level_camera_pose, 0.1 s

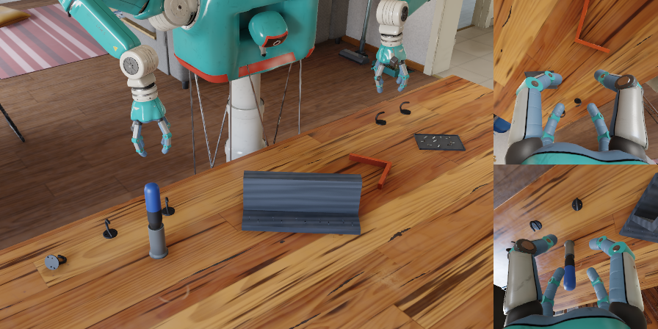R -230 710 1191, 9 99 -13, 81 -15 -56, 65, tips 0 -44 123, 35 0 124, 0 35 124, -35 0 124. L 425 690 1518, 11 99 -1, -79 8 -60, 66, tips 0 44 124, 36 0 124, 0 -36 124, -36 0 124. Base. Camera 1702, 0 54 84, 100 0 0
R442677548509599487581485444065t500500500i500500500m500500500r500500500 L606673630511599499421508440066t500500500i500500500m500500500r500500500 B500500500

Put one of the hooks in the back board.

R433685545511598483559480422044t500512500i487500500m500487500r513500500 L614677638514599498421510440044t500488500i487500500m500513500r513500500
